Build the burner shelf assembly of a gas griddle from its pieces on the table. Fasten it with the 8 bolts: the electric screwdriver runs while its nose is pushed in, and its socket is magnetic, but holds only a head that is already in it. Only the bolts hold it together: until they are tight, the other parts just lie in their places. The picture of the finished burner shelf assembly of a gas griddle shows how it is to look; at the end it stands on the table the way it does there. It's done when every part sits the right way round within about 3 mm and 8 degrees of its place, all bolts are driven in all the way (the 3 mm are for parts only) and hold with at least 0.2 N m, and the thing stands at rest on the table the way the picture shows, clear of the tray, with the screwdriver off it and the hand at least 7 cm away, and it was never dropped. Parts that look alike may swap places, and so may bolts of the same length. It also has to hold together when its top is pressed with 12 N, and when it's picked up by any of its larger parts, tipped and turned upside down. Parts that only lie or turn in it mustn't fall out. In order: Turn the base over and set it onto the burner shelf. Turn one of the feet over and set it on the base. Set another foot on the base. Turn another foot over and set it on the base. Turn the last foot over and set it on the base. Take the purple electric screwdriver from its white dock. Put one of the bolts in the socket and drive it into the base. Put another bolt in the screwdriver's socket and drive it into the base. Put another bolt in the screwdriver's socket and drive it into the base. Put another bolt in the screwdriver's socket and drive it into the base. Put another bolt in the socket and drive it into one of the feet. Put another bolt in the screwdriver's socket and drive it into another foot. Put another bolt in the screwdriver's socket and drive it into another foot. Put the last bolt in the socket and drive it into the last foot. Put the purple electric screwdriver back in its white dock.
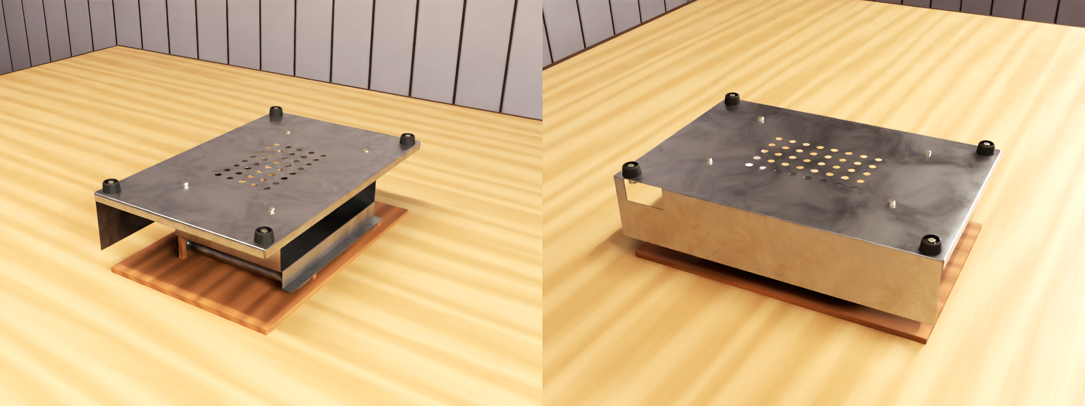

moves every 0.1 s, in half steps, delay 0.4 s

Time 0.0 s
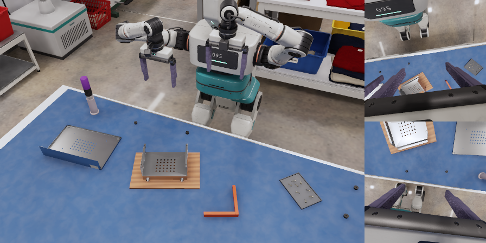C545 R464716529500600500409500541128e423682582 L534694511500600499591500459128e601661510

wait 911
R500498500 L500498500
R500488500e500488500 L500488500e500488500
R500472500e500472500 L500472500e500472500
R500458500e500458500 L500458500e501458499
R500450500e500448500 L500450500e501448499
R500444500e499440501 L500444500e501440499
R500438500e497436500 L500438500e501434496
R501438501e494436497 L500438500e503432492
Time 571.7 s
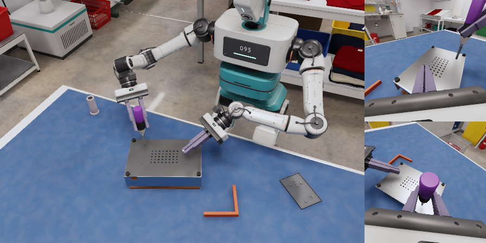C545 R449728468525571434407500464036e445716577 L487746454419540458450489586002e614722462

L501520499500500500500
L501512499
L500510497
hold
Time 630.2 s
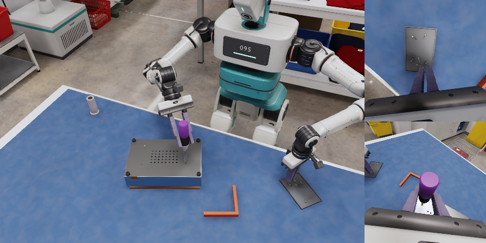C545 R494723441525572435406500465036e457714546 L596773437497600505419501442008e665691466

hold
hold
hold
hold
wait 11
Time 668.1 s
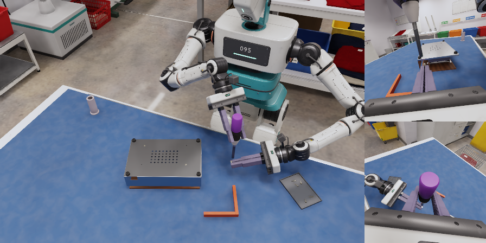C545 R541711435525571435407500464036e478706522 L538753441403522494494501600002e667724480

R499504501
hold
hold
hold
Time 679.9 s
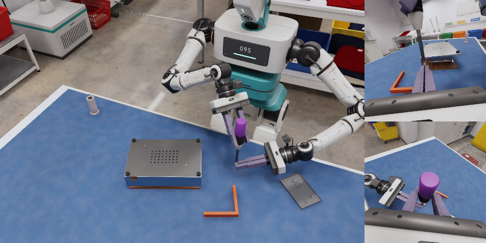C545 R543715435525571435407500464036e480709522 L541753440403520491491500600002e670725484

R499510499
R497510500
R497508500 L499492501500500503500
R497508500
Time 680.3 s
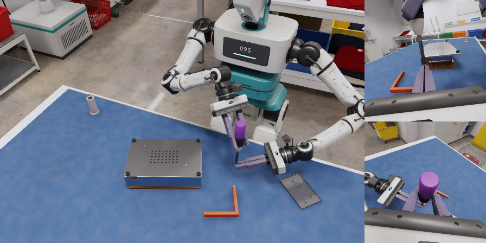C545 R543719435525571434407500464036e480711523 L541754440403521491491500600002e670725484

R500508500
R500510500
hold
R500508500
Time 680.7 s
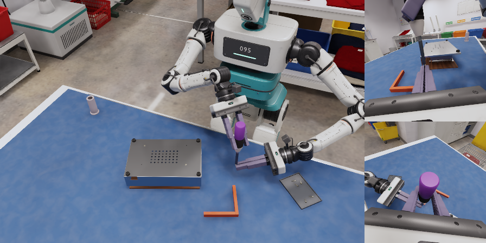C545 R543720435526571435407501464036e480712523 L541754440403521491490500600002e670724483

hold
R500508500
hold
hold
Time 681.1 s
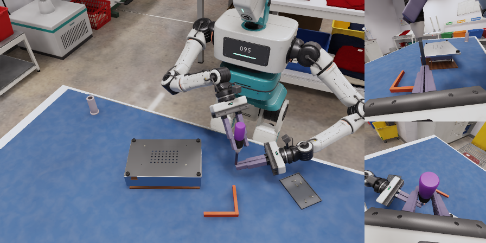C545 R543720435525571435407500464036e480712523 L541754440403521491490500600002e670724484

R500504500
R500500500
R500496500
R501496501
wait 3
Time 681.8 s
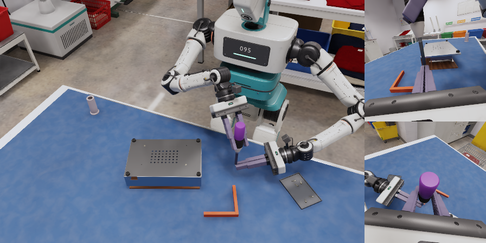C545 R543720435525571435407500464036e480712523 L541754440403521491491500600002e670724483

hold
hold
hold
hold
hold
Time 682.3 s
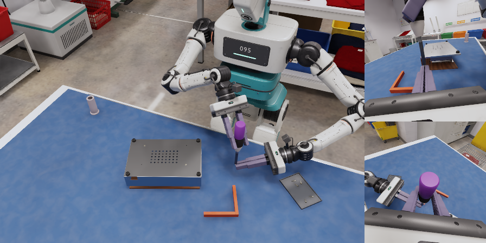C545 R543719435525571434407500464036e480711523 L541753440403521491491500600002e670725484

R500500500
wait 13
R500498500
R501494499
R503488500
R501480501
R500478500
R499482499
R499488499
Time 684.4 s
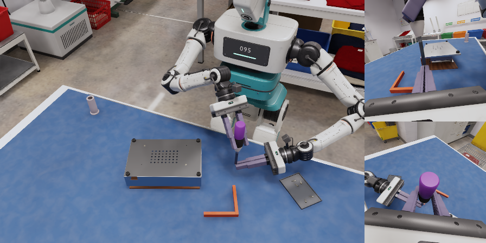C545 R543719435525571435407500464036e480711523 L541753440403520491491500600002e670725484

hold
hold
hold
hold
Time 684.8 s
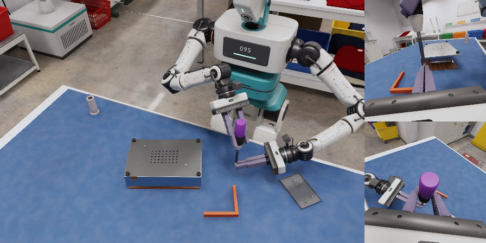C545 R543716434525571435407500464036e480709522 L541753440402520491491500600002e670725484

hold
hold
hold
L500500500
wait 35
L500500500500500503500
R501500501 L499500501499500507500
R501502501500502500500 L496498501498500516500
L496498501498500521500
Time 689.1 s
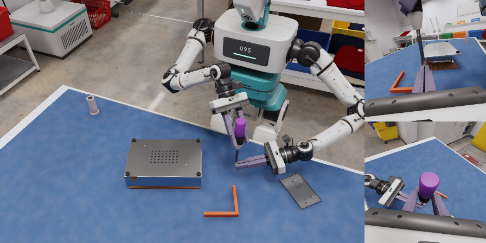C545 R543715434525571435407500464036e480709522 L541753440402520491491500600002e670725484

L497498500498500524500
R499498501 L499498499498500521500
L500500500498500516500
L500500500
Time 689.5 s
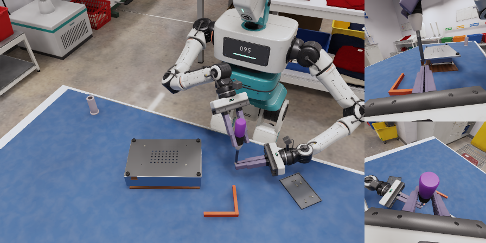C545 R543716434525571434406500465036e480709522 L540753440401512491491500600002e669730487

hold
L500498500
hold
hold
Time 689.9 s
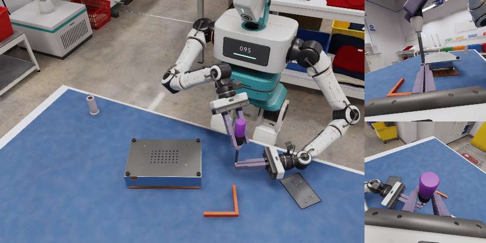C545 R543716434525571434406500465036e480709522 L540753440400498491491500600002e663741494

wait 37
R501500501
R501506501
R500512503
R499514501
R500514500
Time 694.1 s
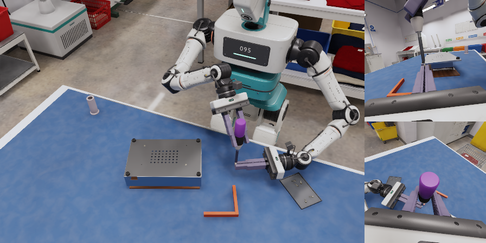C545 R543716434525571434406500465036e480709522 L540753440400498491491500600002e663741495

R501510501
R501510501
hold
R500508500
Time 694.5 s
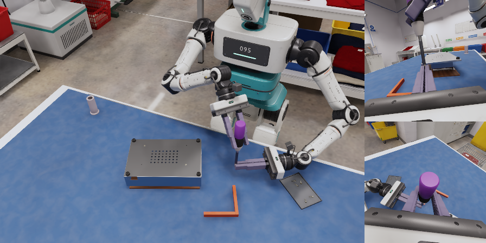C545 R543719434525571434406500465036e480711523 L540753440400499491491500600002e663741495

R501508501
R500508503
R500508503
hold
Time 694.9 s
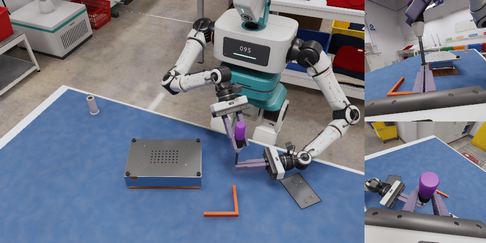C545 R543720435525571434406500465036e480712523 L540754440400499491491500600002e663741494

R501508501
hold
R501502501
R501500499
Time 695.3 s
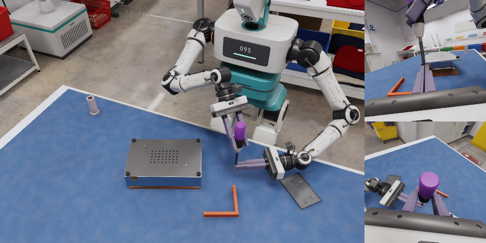C545 R543720435525571434406500465036e480712523 L540754440400499491491500600001e663741495

R501498499e497492500
R500496500 L500496500
R501498501
hold
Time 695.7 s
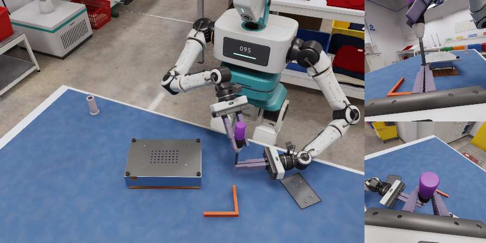C545 R543720435525571434406500465036e480712523 L540753440400499491491500600002e663740494

hold
hold
hold
hold
hold
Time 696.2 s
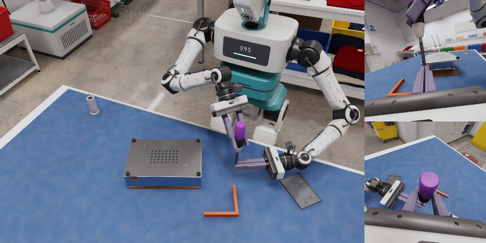C545 R543719435524571434406500465036e480711523 L540753440400499491491500600002e663740495

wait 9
L500498500500498503500
hold
hold
hold
hold
L499498501
hold
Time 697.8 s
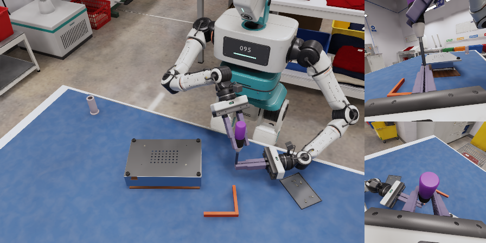C545 R543720435524571434406500465036e480711523 L540753440400498490490500600002e663741495

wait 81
L500500500500500500518
hold
hold
hold
L500500500
hold
R500494500 L503502500
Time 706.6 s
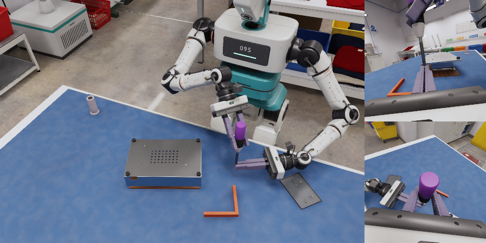C545 R543720435524571434406500465036e480711523 L540753440400498490490500600007e663741495

R497482500 L511504503
R490472501 L525508503501500499500
R466470503 L540510497507500493500
R439476504 L544512488517500486500
R417488507 L540516475531500475500
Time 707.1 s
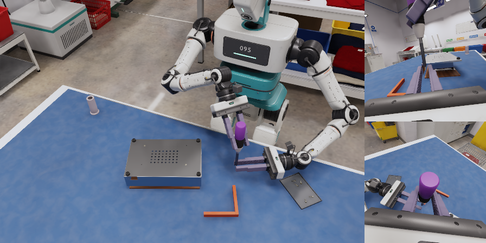C545 R543720435525571434406500465036e480711523 L540753440400498490490500600020e663741495

R404498511 L537520466544498465500
R398504511 L538520462547494459500
R400504509 L541518459544490454500
R404504508 L545520458541486451500
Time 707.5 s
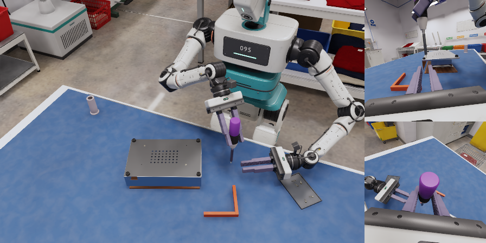C545 R536714435525571434406500465036e476708524 L548755439401504490490494599020e669736495

R405500507 L550520459538480451490
R401498508 L554518461533472451500
R394498512 L558516459526466452500
R392500514 L560514464523460455500
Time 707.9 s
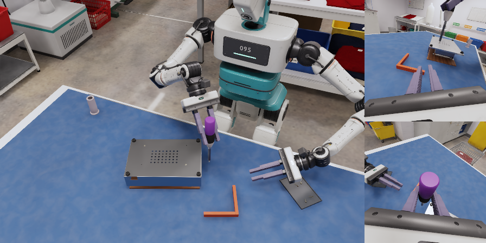C545 R514715437525571434406500465036e465710534 L556759431407536493480466592020e675714481

R398502511 L560510469520456458500
R401504511 L564508471517452460500
R400504512 L567506476519448462500
R398504511 L572506485523448463500
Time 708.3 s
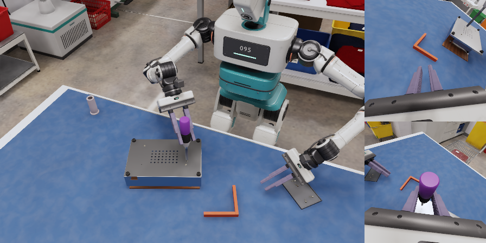C545 R492715439525571434406500465036e457710542 L569764422429569490448458575011e674701475

R398504508 L578510493528448463500
R415508505 L579512503533450465500
R436512504 L575510510534452466500
R463514503 L564514513531460472500
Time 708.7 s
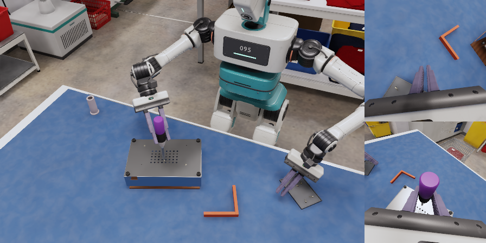C545 R469717441525571434407501464036e452709549 L583766416459589481415470544010e672697472

R484514501 L551520514526470480500
R497514500 L530524510516482487500
R501508501 L511526506506492494500
R500504503 L501518501501498499500
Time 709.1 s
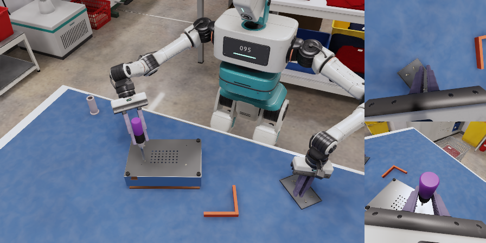C545 R451719442525571434407501464036e450706551 L600767415489599493401490503010e666697467

hold
hold
R500498500
hold
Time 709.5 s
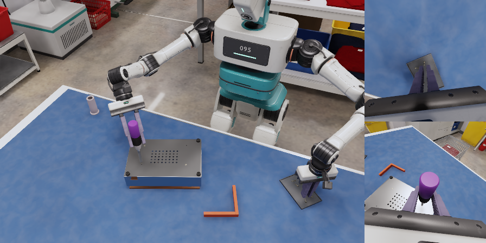C545 R449722442525571434406500465036e450707552 L607772417500600505401501486010e662699465

hold
hold
hold
hold
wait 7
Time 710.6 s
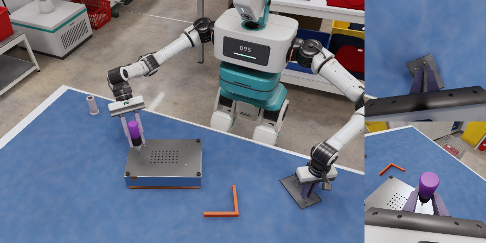C545 R448722442525571434406500465036e450708552 L607773417500600505401501486010e662699465

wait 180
R499500501
R499502501
R500504500
R501506501
R501508501
hold
R499506501
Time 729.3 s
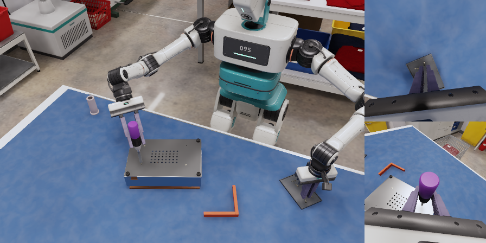C545 R448723442525571434406500465036e450708552 L607773417500600505401501486010e662699465

hold
hold
R500506500
hold
hold
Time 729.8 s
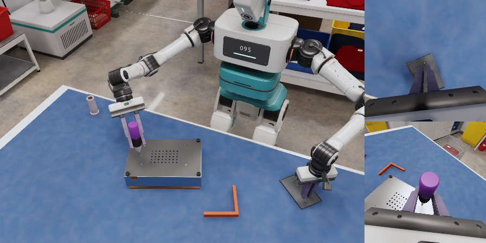C545 R448724442525571434406500465036e450709552 L607773417500600505401501486010e662699465

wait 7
R500504500
R500500500
R500498500
R500494500
R499490501
hold
hold
hold
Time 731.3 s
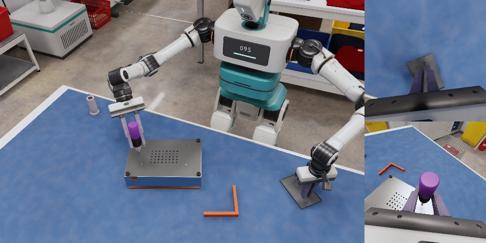C545 R448724442525571434406500465036e450708552 L607773417500600505401501486010e662699465

hold
hold
hold
hold
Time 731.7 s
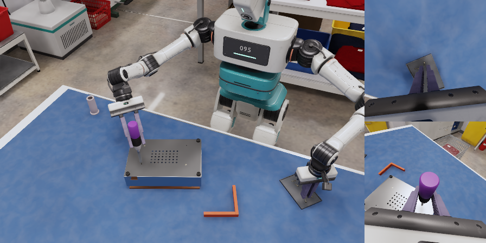C545 R448723442525571434406500465036e450708552 L607773417500600505401501486010e662699465

hold
hold
hold
hold
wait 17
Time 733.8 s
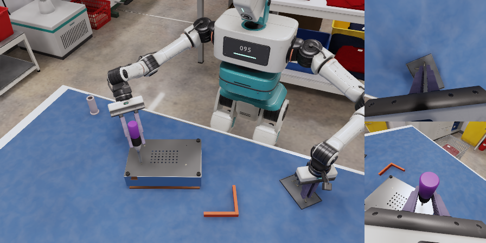C545 R448723442525571434406500465036e450708552 L607773417500600505401501486010e662699465

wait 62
R500500503
R500502503
R500504500
R500506500
R500508500
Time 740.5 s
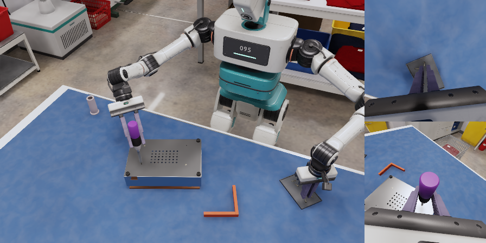C545 R448723442525571434406500465036e450708552 L607773417500600505401501486010e662699465

hold
R500500503
hold
hold
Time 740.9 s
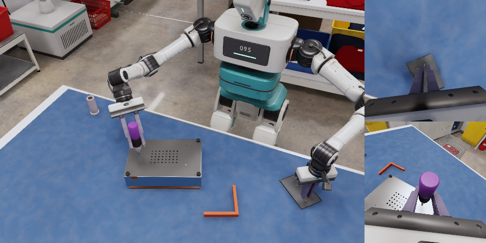C545 R448724442525571434406500465036e450709552 L607773417500600505401501486010e662699465

hold
hold
hold
hold
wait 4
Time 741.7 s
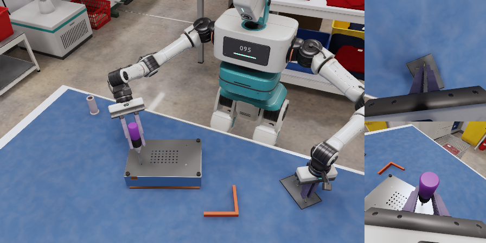C545 R448725442525571434406500465036e450709553 L607773417500600505401501486010e662699465

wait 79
L500502500
R501498499 L500510500
R501500499 L501516501500502500500
R500502500 L501520501
R499506501 L501520501
R499506501 L500516503
L500512503
R500506500 L499508501
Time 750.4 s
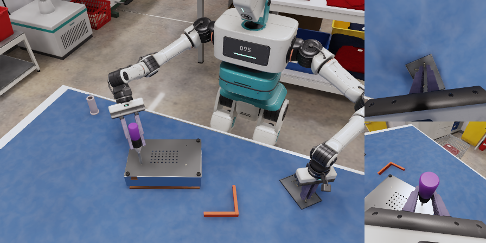C545 R448725442525571434406500465036e450709552 L607776417500600505401501487010e662700465

L500506500
hold
hold
hold
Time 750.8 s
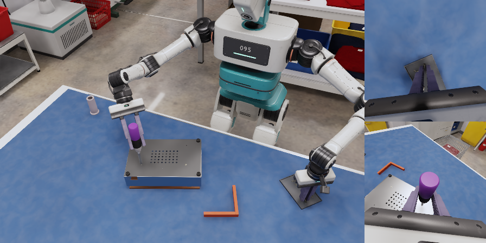C545 R448726442525571434406500465036e450710553 L607779418500600505401501487010e662701465

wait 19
L500504500500500500490
hold
hold
hold
R499506501
hold
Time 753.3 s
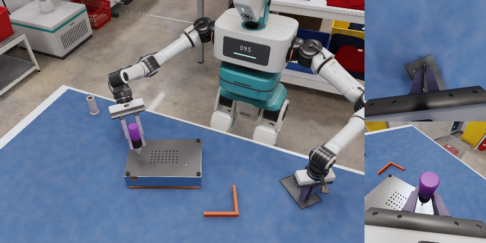C545 R448726442525571434406500465036e450710553 L607779418500600505401500487007e662701465

hold
R499506499
hold
R500508500
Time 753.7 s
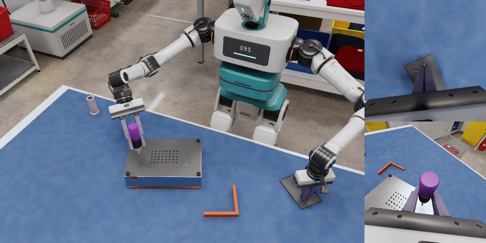C545 R448726442525571434406500465036e450710553 L607779418500600505401500487002e662701465

R499508501
hold
R499508499
R499510499
R500510500
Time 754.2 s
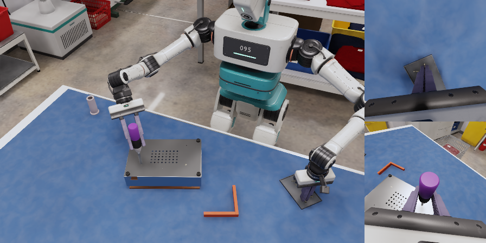C545 R448726442525571434406500465036e450710553 L607779418500600505401500487002e662701465

hold
hold
hold
hold
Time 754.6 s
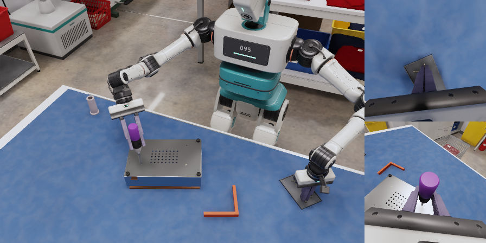C545 R448726442525571434406501465036e450710553 L607779418500600505401500487002e662701465

hold
hold
hold
hold
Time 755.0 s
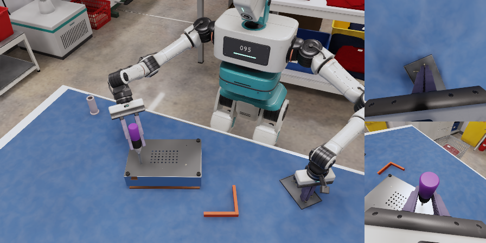C545 R448726442525570434406500465036e450710553 L607779418500600505401500487002e662701465

hold
hold
hold
hold
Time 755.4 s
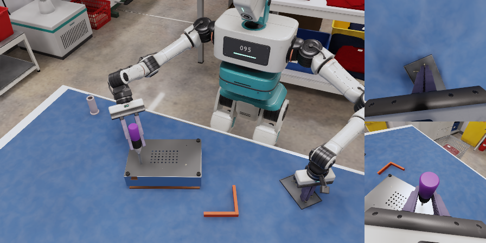C545 R448726442525570434406500465036e450710553 L607779418500600505401500487002e662701465

hold
hold
hold
hold
